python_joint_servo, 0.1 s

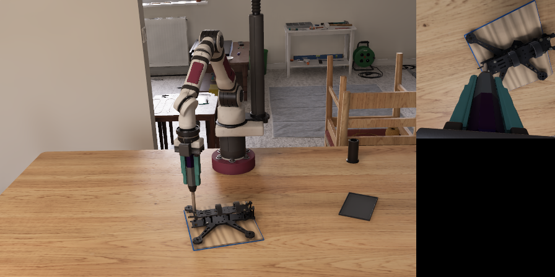R joints 14 32 91 -18 66 -17, 424 -105 157, 1 0 -100, 26 97 0, 28. Camera 1703 94 830, -92 -10 -38, -9 99 -6
arm.servo_j([0.243, 0.558, 1.592, -0.315, 1.156, -0.298])
arm.gripper.move(0.028)

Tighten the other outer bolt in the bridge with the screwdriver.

arm.servo_j([0.243, 0.557, 1.591, -0.316, 1.159, -0.317])
arm.gripper.move(0.000)
